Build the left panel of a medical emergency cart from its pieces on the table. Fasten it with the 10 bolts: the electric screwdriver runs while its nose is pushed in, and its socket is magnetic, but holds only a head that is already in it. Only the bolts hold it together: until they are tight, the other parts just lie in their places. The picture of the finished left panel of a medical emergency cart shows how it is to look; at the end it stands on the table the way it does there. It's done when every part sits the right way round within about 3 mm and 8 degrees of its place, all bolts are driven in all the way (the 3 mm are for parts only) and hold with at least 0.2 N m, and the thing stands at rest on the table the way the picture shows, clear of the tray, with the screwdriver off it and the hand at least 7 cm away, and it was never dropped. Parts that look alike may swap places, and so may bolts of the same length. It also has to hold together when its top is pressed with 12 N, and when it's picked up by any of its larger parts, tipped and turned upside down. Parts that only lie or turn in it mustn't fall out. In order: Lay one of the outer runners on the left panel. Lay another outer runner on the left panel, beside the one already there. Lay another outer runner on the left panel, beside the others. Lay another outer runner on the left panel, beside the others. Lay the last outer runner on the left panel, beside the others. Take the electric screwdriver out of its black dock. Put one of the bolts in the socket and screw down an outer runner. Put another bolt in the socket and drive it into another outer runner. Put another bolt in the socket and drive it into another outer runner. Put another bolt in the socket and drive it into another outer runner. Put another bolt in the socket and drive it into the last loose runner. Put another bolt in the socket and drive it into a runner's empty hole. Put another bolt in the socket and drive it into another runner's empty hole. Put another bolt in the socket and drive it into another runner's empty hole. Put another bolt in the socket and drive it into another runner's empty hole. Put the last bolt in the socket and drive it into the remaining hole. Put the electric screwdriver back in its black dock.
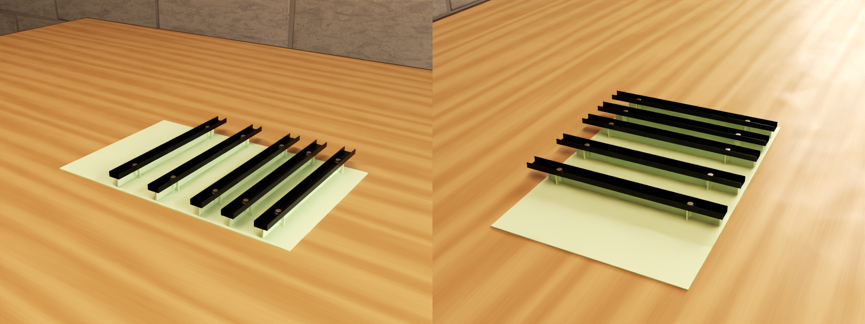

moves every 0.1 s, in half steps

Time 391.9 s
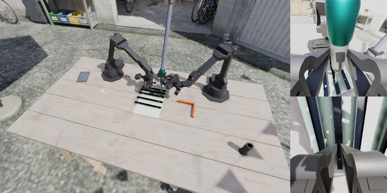C547 R502729480505600499469501405006 L522693473422528556558499582029

R510444486495500491500 L469416466499492509500
R506430481 L456410446498486507500
R495422474495502491500 L447408427496482506500
R471424459495506493500 L439400411496478506500
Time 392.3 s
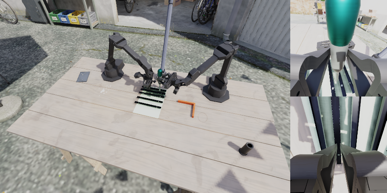C547 R501723479505600500469501405006 L516685466419529550552497585029

R445432445495512493504 L435396400494476506500
R418442429494516494500 L437396391496474508500
R396454420494520496500 L439394386496472508500
R379464421495522498500 L447392385497470510500
